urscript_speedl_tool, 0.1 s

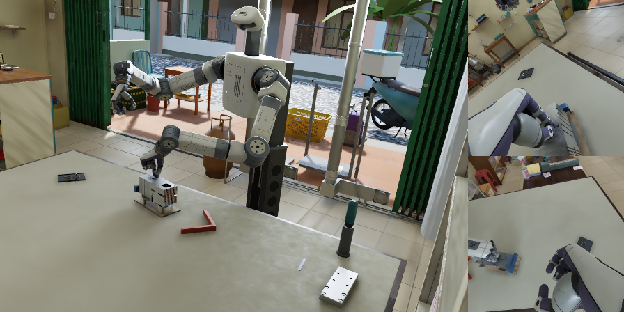R -427 467 1755, 63 73 -27, -70 39 -59, 11, tips 18 28 106, 18 65 107, 7 44 74, -10 40 66, -22 39 59. L -266 650 1524, 3 100 9, 82 2 -58, 0, tips 15 -38 124, 17 -51 125, 6 -45 63, -10 -43 56, -22 -42 51. Base. Camera 778, 3 34 94, 100 -9 0

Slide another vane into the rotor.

speedl(in_tool([0.000, 0.000, 0.000, 0.00, 0.00, 0.00]), a=5) # right
rq_move(224) # right
set_thumb([0.000, 0.000, 0.000]) # right
set_index([0.000, 0.000, 0.000]) # right
set_middle([0.000, 0.000, 0.000]) # right
set_ring([0.000, 0.000, 0.000]) # right
set_little([0.000, 0.000, 0.000]) # right
speedl(in_tool([0.001, 0.003, 0.004, 0.00, 0.00, 0.00]), a=5) # left
rq_move(255) # left
set_thumb([0.000, 0.000, 0.000]) # left
set_index([0.000, 0.000, 0.000]) # left
set_middle([0.000, 0.000, 0.000]) # left
set_ring([0.000, 0.000, 0.000]) # left
set_little([0.000, 0.000, 0.000]) # left
set_base([0.000, 0.000, 0.00])
